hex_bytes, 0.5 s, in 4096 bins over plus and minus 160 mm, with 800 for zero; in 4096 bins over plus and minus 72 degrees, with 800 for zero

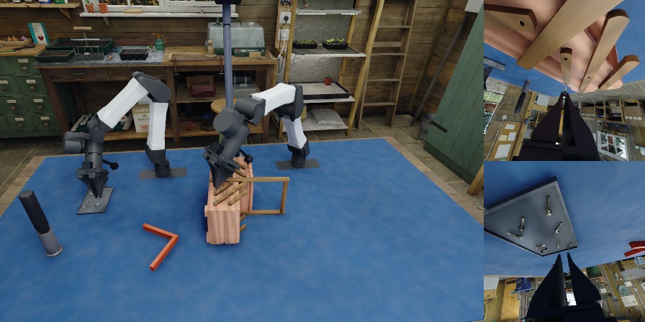R -507 703 820, 4 76 -64, 100 -5 1, 12. L -62 556 706, -52 75 -41, 63 1 -78, 6. Camera 744, 1 55 83, 100 -2 0

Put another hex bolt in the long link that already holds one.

83878F87681A7F27CBD737FA801801800800800FFF
